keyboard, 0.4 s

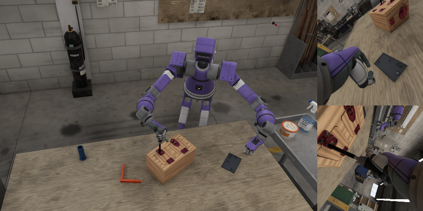R 47 1082 937, 4 31 -95, 99 8 7, 0, tips 65 96 78, 21 30 72, 6 27 61, -11 24 57. L 633 1256 1024, 0 100 0, 81 0 58, 7, tips 18 -31 107, 18 -62 108, 7 -44 74, -10 -41 66. Base. Camera 1386, 2 64 77, 100 -3 0

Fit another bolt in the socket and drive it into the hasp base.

R> a2 f1 s3
